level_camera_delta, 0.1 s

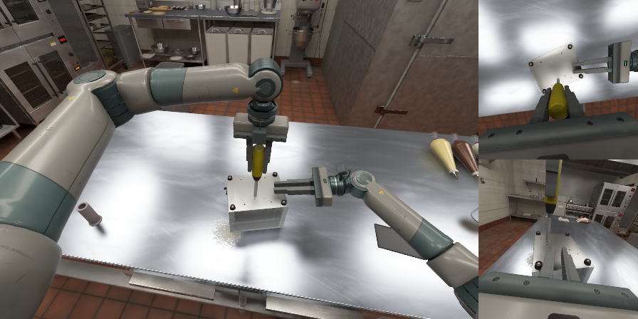R 131 560 445, -96 24 15, 15 0 99, 15. L 53 433 419, 1 100 0, 99 -1 -15, 32. Camera 740, 0 69 72, 100 0 0

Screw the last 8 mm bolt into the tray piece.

R500500500 L500501499500500500490
